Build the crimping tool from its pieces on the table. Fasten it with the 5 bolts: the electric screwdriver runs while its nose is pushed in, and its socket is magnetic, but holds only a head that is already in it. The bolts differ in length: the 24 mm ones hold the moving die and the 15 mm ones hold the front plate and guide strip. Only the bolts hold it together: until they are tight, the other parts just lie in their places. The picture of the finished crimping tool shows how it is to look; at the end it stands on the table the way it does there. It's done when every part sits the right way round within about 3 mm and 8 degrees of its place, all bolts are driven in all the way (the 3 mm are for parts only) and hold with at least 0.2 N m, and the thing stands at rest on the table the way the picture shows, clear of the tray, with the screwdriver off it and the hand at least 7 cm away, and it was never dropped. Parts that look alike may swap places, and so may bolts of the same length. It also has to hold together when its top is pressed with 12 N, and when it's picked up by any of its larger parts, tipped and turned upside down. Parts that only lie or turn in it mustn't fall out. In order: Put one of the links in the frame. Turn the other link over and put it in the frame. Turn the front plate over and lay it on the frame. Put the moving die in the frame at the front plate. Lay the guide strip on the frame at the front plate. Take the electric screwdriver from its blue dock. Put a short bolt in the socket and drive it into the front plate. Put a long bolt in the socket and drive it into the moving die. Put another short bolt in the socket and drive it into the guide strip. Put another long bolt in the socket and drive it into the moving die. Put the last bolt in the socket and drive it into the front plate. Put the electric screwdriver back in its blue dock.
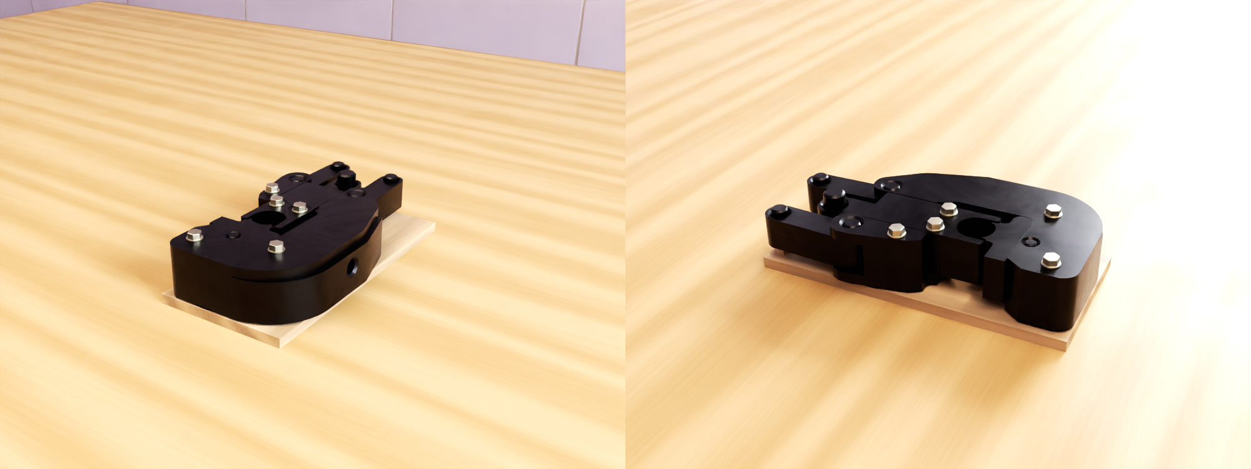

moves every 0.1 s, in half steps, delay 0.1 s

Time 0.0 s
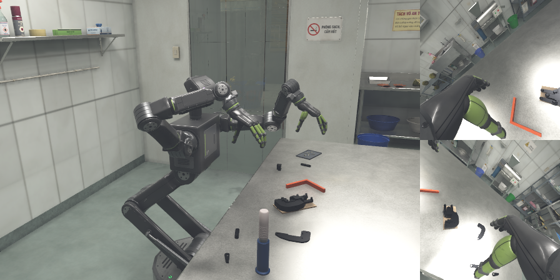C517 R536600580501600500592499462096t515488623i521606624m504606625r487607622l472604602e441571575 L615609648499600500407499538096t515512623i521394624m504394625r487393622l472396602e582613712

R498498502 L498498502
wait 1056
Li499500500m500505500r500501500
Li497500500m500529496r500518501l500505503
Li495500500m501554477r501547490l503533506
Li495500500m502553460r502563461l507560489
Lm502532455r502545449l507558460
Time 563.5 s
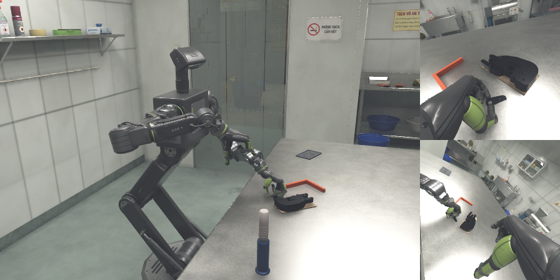C517 R529612571521598507593478531069t515488623i515601625m507543574r490540566l479539559e425584548 L573684626496590457400500510006t518469605i519440607m506457571r490460563l479461557e528655722

Lm500500497r500500497l500499498
L500502500t500495498i501507497m500500497r500500497l500500498
Lm500500497l500500498
Lm500500497r500499497l500499498
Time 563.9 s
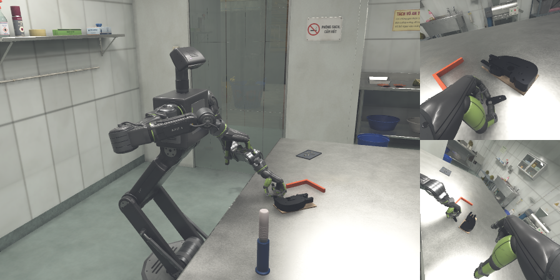C517 R529612571521598507593478531069t515488623i515601625m507543574r490540566l479539559e425584548 L573684626496590457400500510005t518468606i518439607m506456566r490460559l479461553e528655722

Lm500500497
L500500500m500499498l500499499
Lr499499499l500499499
Lm500499499
Lr500499499
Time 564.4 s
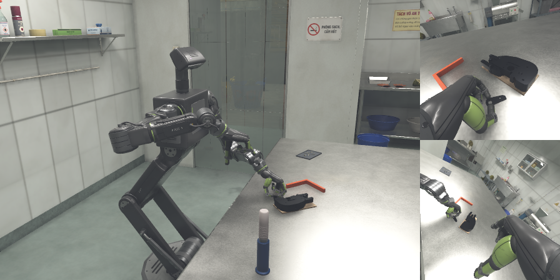C517 R529612571521598507593478531069t515488623i515601625m507543574r490540566l479539559e425584548 L573684626496590457400500510006t518468606i518439607m506455563r490458556l478458551e528655722

Lr500499499l500499499
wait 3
Lr500499500e379542435
hold
L496508509t501493496i502509496
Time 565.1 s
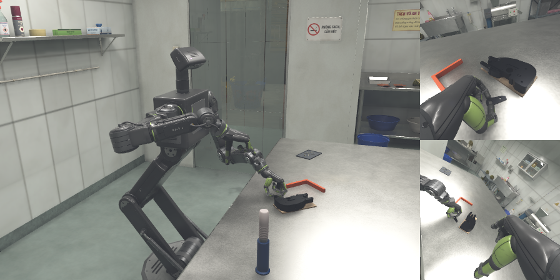C517 R529612571521598507593478531069t515488623i515601625m507543574r490540566l479539559e425584548 L573684625495590457401499510006t518468606i518440607m506455563r490457556l478458551e513661714

hold
L501500504500506500500
L503500503500514500500t499493496e524494517
L505498503500520500500e544488531
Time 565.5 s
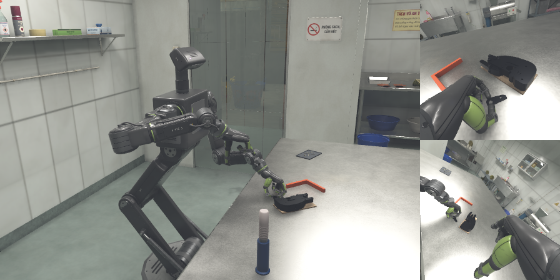C517 R529612571521598507593478531069t515488623i515601625m507543574r490540566l479539559e425584548 L573684626493590458401500515005t519468606i519440608m506455563r490457556l478458551e515660715

L507498503500526500500e558482538
L506498501498530500500
L506498499498532500500
L506496499500532500500
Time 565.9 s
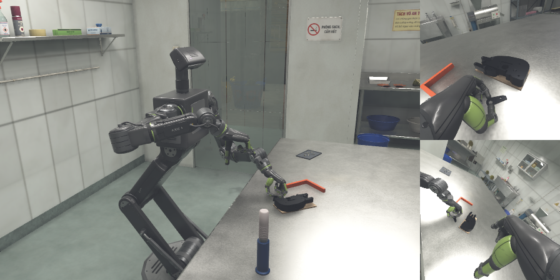C517 R529612571521598507593478531069t515488623i515601625m507543574r490540566l479539559e425584548 L574684626486590459405500532005t518468606i519440608m506455563r490457556l478458551e523658721

L504496499500532500500
L504498499500532500500
L503498497498532500500
L503498497498530500500
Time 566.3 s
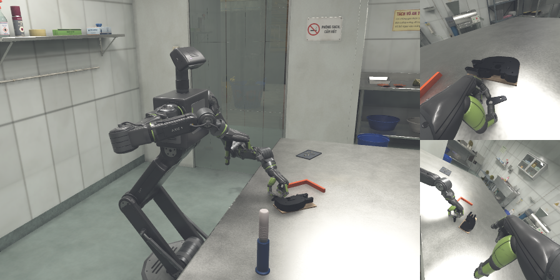C517 R529612571521598507593478531069t515488623i515601625m507543574r490540566l479539559e425584548 L574684625477591464416500554005t518468606i519440608m506455563r490457556l478458551e531654724

L503498497500530500500
L504496499500532500500
L504498499500532500500
L502498498500530500500
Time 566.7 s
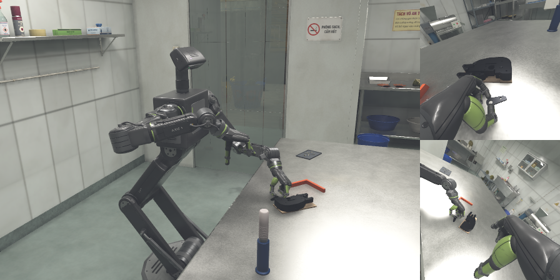C517 R529612571521598507593478531069t515488623i515601625m507543574r490540566l479539559e424584548 L575684625468590472433500574005t518468606i519440608m506455563r490457556l478458551e540648725

L502498498500530500500t501493497
L502498498498530500500
L502498498498530500500
L501498496500532500500
